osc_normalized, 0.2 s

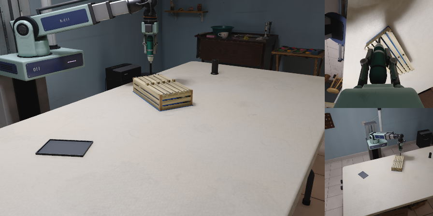R 512 321 197, -2 0 -100, 90 43 -2, 30. Base. Camera 1405 -873 449, -53 77 -35, 82 57 -1

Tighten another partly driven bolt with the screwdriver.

[0.000, -0.004, -0.013, 0.000, 0.000, 0.000, 0.99, 0.000, 0.000, 0.000]
